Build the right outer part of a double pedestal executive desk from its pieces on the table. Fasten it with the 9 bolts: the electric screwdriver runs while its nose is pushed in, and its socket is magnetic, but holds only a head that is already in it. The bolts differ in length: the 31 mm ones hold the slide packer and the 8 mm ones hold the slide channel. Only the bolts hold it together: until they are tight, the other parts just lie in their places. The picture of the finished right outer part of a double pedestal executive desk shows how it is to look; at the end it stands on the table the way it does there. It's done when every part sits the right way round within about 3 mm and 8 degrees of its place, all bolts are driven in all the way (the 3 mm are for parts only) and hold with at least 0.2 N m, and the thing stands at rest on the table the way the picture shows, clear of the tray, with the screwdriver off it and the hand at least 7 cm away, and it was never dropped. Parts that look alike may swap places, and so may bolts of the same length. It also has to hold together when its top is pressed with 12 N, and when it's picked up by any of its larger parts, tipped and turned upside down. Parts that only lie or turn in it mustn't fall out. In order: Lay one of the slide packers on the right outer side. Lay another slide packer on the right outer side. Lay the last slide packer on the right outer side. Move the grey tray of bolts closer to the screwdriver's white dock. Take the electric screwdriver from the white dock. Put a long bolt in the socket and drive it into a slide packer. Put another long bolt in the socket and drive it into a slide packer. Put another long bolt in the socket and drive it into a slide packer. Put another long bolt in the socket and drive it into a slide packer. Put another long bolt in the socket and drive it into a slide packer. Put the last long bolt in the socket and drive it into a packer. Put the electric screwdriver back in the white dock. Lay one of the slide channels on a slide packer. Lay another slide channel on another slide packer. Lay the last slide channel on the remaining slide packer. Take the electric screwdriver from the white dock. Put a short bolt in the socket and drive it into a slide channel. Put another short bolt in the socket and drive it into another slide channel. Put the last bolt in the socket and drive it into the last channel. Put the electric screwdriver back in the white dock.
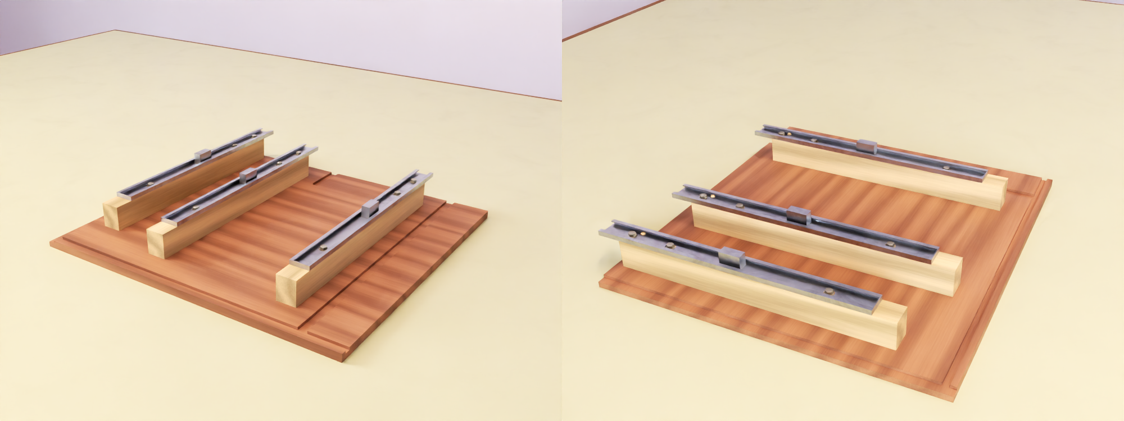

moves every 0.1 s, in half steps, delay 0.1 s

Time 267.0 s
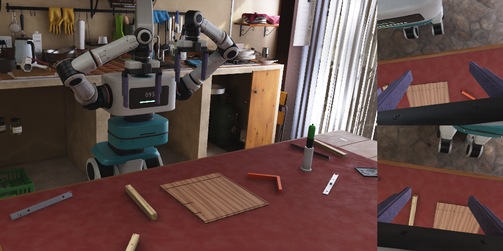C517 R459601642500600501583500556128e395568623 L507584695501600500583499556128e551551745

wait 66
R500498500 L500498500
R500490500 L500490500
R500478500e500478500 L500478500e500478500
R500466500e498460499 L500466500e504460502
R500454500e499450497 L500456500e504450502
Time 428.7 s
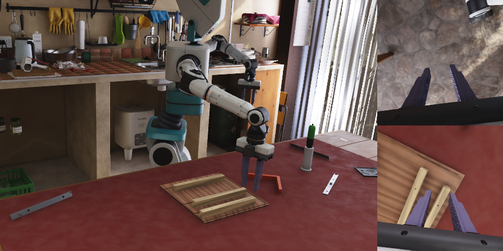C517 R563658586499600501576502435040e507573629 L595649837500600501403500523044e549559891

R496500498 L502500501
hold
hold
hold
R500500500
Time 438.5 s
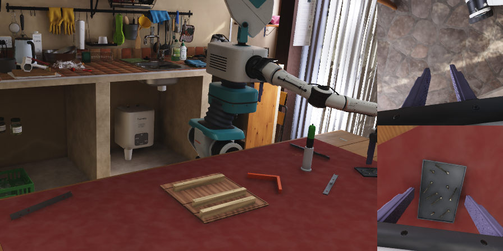C517 R721671676500600500506500400113e648591680 L616650891500600501403500475044e550560918

R499512502
R500508500
R500506500
hold
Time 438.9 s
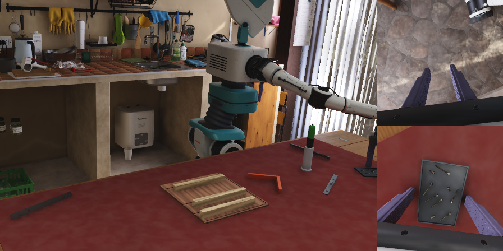C517 R721674676500600500505500400113e648592681 L616650891500600501403500475044e550560918

hold
R502500501500500500460
R502500501500500500460
R500500500500500500460
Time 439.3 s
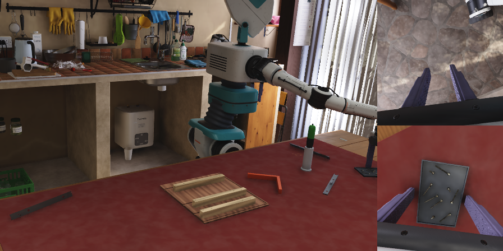C517 R721674676500600500505500400113e648592681 L616650891500600501403500475044e550560918

hold
R499500502500500500460
R499500502500500500490
R499500502500500500490
R499500502500500500490
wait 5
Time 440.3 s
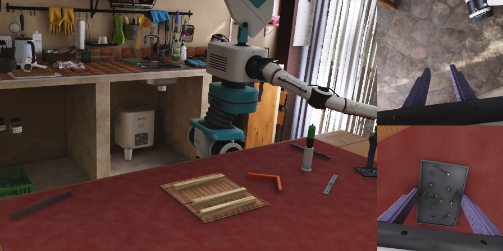C517 R721674676500600499505499400096e648592681 L616650891500600501403500475044e550560918

hold
hold
hold
hold
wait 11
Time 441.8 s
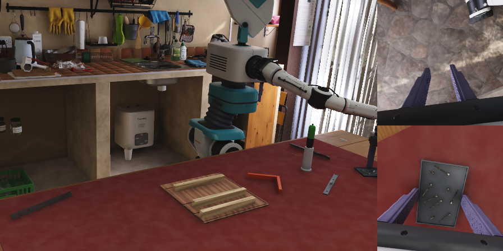C517 R721674676500600499505499400096e648592681 L616650891500600501403500475044e550560918

hold
hold
hold
hold
hold
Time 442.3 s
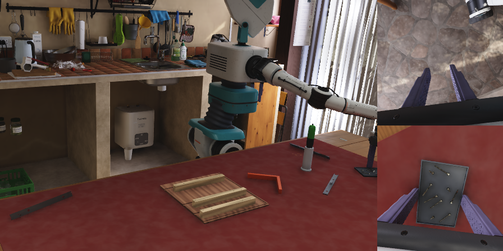C517 R721674676500600499505499400096e648592681 L616650891500600501403500475044e550560918

hold
hold
hold
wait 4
R500490500
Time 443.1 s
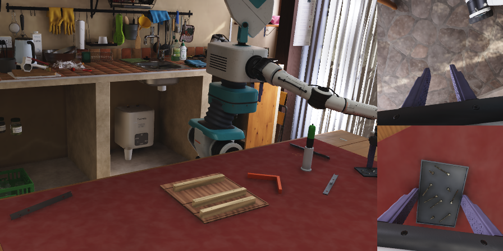C517 R721674676500600499505499400096e648592681 L616650891500600501403500475044e550560918

R500478500
R501458498
R501434498
R501432498
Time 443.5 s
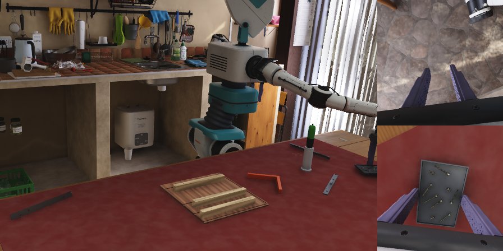C517 R721667676500600499505499400096e647589679 L616649891499600501403500475044e550560918

R500440500
R500462500
R500480500
hold
